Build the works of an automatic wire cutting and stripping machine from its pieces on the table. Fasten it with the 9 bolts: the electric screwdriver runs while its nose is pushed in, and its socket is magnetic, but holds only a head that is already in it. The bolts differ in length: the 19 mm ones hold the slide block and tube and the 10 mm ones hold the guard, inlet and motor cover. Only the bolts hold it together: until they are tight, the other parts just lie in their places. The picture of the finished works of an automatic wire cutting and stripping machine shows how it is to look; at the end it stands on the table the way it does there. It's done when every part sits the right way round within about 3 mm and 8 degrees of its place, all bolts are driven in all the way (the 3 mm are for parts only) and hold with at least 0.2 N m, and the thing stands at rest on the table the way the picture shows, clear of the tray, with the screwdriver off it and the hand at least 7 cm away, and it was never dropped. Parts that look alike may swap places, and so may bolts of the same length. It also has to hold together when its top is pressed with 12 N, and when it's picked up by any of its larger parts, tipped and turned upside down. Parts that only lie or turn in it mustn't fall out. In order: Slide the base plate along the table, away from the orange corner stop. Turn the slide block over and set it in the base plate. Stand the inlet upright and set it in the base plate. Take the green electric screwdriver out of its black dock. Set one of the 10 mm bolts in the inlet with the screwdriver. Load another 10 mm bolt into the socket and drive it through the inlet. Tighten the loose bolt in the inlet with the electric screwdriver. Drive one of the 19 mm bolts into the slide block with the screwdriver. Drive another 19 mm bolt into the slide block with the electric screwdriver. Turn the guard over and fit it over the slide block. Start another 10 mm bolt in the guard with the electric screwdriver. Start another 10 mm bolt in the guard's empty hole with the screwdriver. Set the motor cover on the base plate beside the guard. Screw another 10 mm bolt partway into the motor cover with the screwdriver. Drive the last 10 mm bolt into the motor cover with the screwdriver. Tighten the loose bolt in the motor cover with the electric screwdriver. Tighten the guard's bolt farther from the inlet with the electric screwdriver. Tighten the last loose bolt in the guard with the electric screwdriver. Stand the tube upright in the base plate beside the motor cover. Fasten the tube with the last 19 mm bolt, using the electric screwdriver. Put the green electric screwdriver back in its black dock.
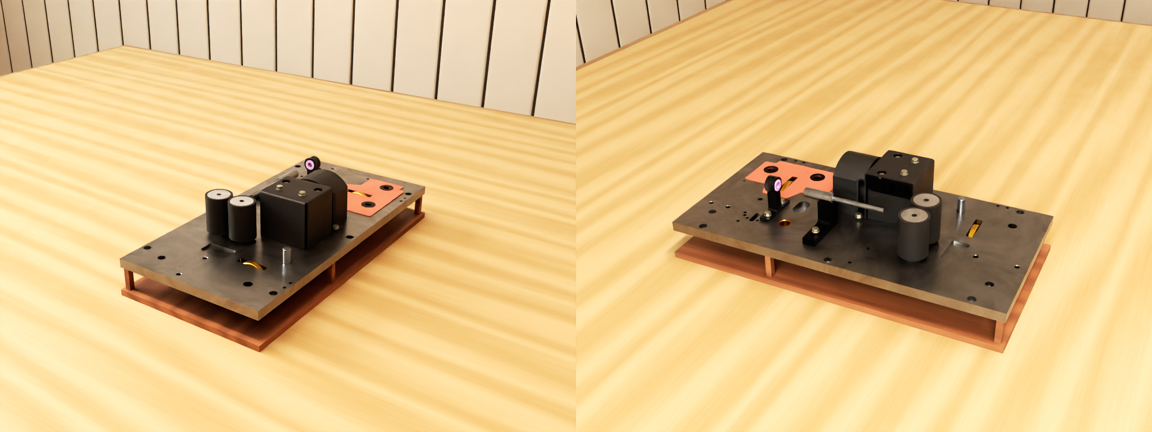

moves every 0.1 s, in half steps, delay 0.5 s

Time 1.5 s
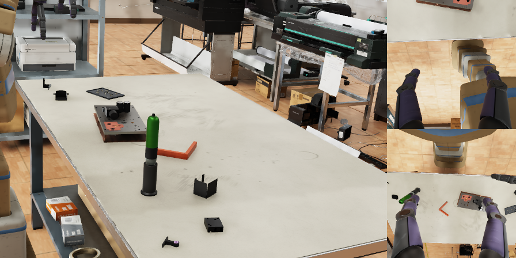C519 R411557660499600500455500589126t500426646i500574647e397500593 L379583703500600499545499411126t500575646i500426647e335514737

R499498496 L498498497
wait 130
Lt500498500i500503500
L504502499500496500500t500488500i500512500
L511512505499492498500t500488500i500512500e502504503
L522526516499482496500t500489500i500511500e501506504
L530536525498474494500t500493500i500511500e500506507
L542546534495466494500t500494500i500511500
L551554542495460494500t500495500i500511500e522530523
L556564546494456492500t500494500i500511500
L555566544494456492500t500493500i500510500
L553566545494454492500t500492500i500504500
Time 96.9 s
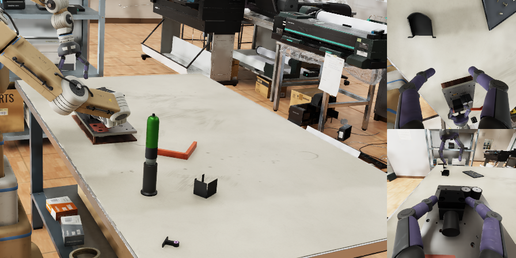C519 R420655737458519589590500543056t500463646i500536646e417615637 L388646803527595487592479532068t500543646i500458647e320556819

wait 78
R500492493
R502486486
R508476474
R511468465
R511466465
R509470471
R505482484
hold
hold
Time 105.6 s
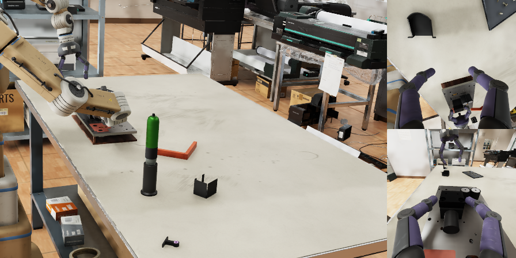C519 R421653735458519589590500543057t500463646i500536647e418616634 L388646803527595486592479532068t500543646i500458647e320556819

hold
hold
hold
Rt500497501i500503500
Rt500486503i500514502
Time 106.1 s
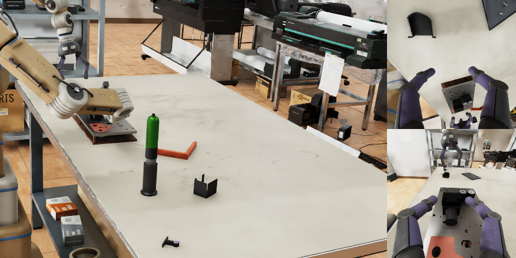C519 R424648730458519589590500543057t500463646i500536647e419615627 L388646803527595486592479533068t500543646i500458647e320556819

Rt500476503i500527502
Rt500468499i500530500
Rt500478498i500525498
Rt500487497
Rt500493498i500507498
hold
Rt500499500
hold
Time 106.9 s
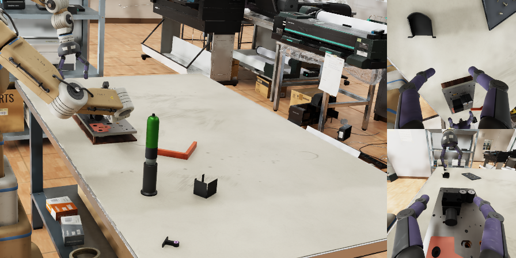C519 R424648730458519589590500543103t500440649i500560649e419615628 L388646803527595487592479532068t500543646i500458647e320556819

hold
hold
hold
hold
hold
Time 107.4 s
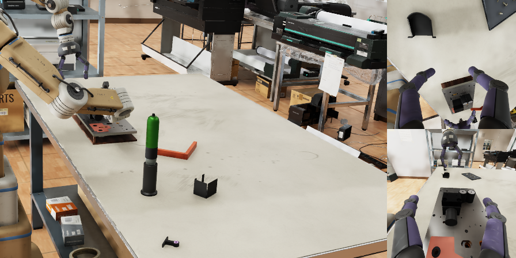C519 R424648730458519589590500543126t500425646i500574647e419615628 L388646803527595487592479532068t500543646i500458647e320556819

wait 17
R498494494500500497500t500510500i500489500 L499490498
R502490486501496487500t500512500i500488500 L499476498
R507484475504492472500t500511500i500489500 L498464497
R509476461507486455500t500508499i500489499 L498460497
R512466449508480442500t500506500i500489500 L500466497
R518458437510474429500t500505500i500488500 L500480497
R522456432511468423500t500506500i500488500
R522456429512464422500t500507500i500488496
R521456430511460423500t500508499i500488491
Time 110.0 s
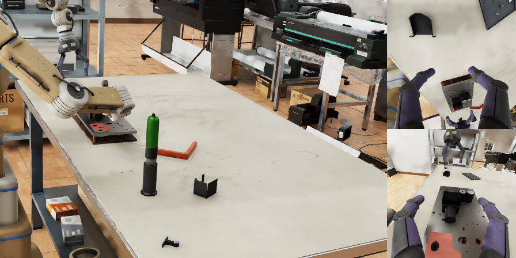C519 R425647727457522588589490545109t500437647i500562647e420614625 L388642803527595487592479532068t500543646i500458647e319554819

R519458431510456426500t500508500i500486485
R522456432510452426500t500508498i500489488
R520458433508450430500t500508494i500490492
R520458433508446432500t500508491i500490497e518422484
R522456429509442434500t500510488i500494499e517412485
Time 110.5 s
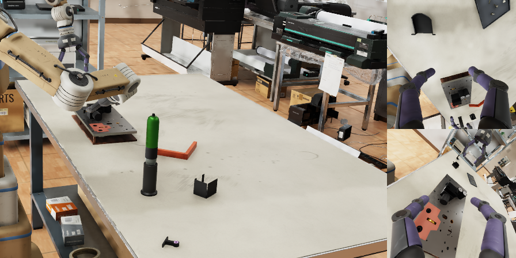C519 R430638712457541581553439559082t500447646i500545646e426602611 L388638803527595487592479532068t500543646i500458647e318553819

R524456428507438435500t500511489i500495500e512404486
R524458428506436436500t500509493i500496500e507402490
R521460430505434442500t500507497e501406494
R519458434503432446500t500505499e497404500
R519462434502430449500t500505500e491406504
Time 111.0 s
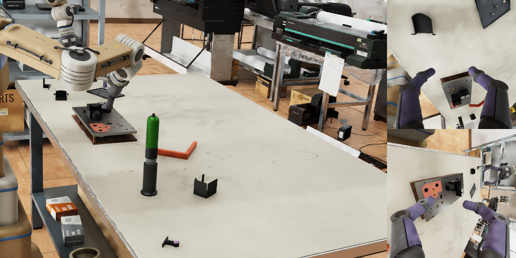C519 R436629694460562568480422559050t500460641i500527631e431584602 L388638803526595487592479532068t500543646i500458647e319553819

R522458435502428452500t500504499i500499499e487402509
R522456432500424453500t500505499i500495498e483402517
R520456433498424457500t500507498i500491496
R521456430498420460500t500507497i500490495e482426526
R519454434497418462500t500499501i500504502
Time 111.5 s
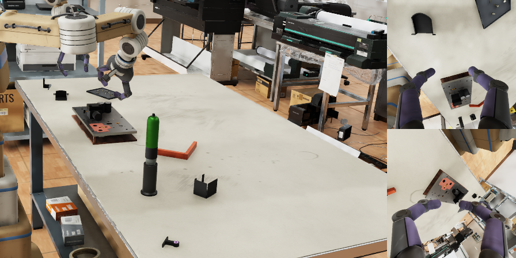C519 R442620675464579550418448523031t500473630i500521631e431561597 L388639803526596487592479532068t500543646i500458647e319553819

R519454434495416466500e476428535
R519458434493416470500
R518460437491420474500
R518466443492428479500
R513474453491442484500
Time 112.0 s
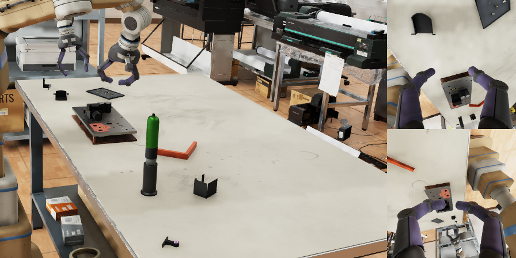C519 R449610657471591530409484461015t500482628i500513627e426539599 L388638803526595487592479532068t500543646i500458647e319553819

R511482467493458490500
R506488481495474494500
R501494492498488497500
hold
hold
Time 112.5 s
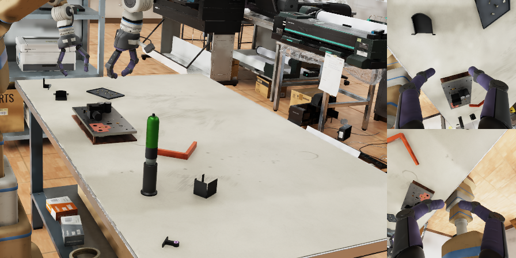C519 R454600640481598510454500411025t500479630i500520631e420524604 L388638803527595487592479532068t500543646i500458647e319553819

hold
hold
B500499500
B500494500
B500486500
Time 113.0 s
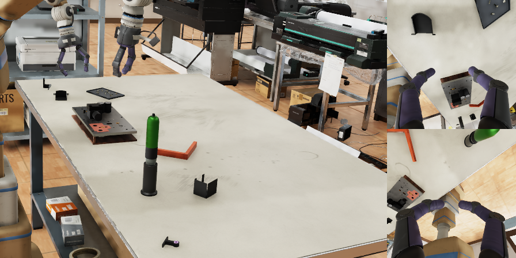C519 R456598635485599503475499403025t500479630i500520631e419522606 L388638803526595487592479532068t500543646i500458647e319553819

B500476500
B499466500
B499457500
R498498497 B499449500
B499443500
B499437500
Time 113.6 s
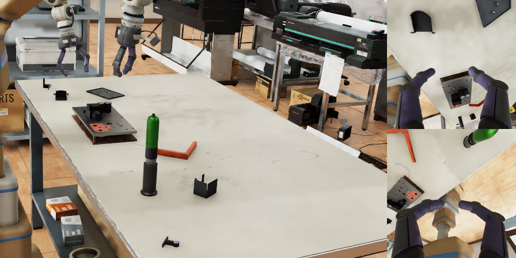C519 R457597634485599503475499403025t500479630i500520631e420522604 L389638802527595486592479533068t500543646i500458647e320553817

B499431500
B499428500
B499427500
B499427500
B499427500
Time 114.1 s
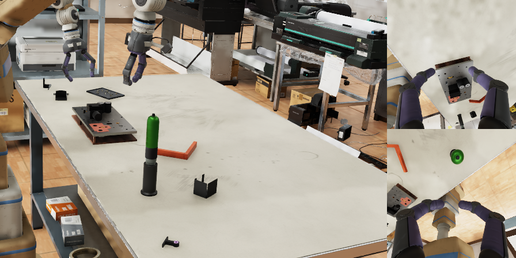C519 R468598613485599503474499403025t500479630i500520631e430522584 L400638780527595487592479532068t500543646i500458647e330552796

B499433499
B499436499
B499440500
B499447500
B499456500
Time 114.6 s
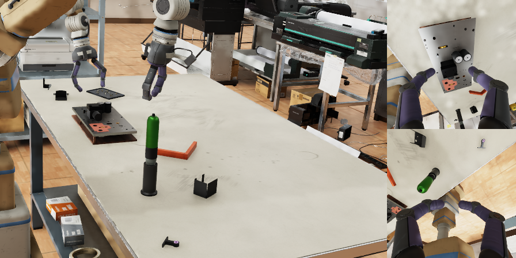C519 R484597580485599503475499403025t500479630i500520631e446522551 L416638747527595487592479533068t500543646i500458647e346553763

B500464500
B500475500
B500484500
hold
hold
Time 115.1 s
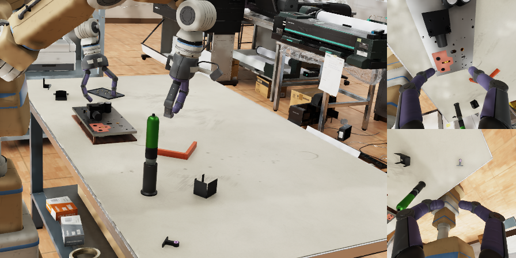C519 R498598551485599503474499403025t500479630i500520631e460522522 L430638718526596487592479532068t500543646i500458647e360553735

hold
hold
hold
hold
hold
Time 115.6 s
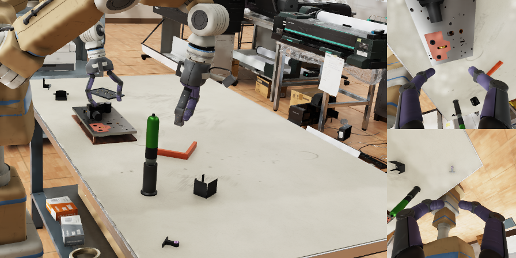C519 R503598540485599503474499403025t500479630i500520631e465521512 L435638708526596487592479532068t500543646i500458647e365553724

hold
hold
hold
hold
hold
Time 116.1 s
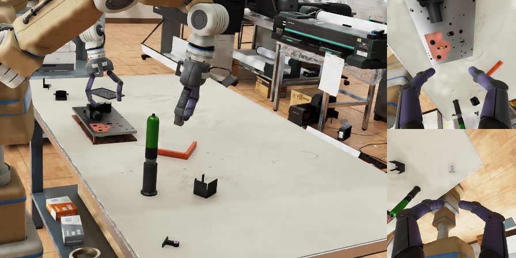C519 R503598541485599503474499403025t500479630i500520631e465522512 L435638708526595487592479532068t500543646i500458647e365553724

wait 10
R492508503504500505500
R489520508507500512500
R482540513512498523500
R477560517518498531500
R475580516520500537500
R478592514518500539500
R483602507513498528500
R487608502506498515500
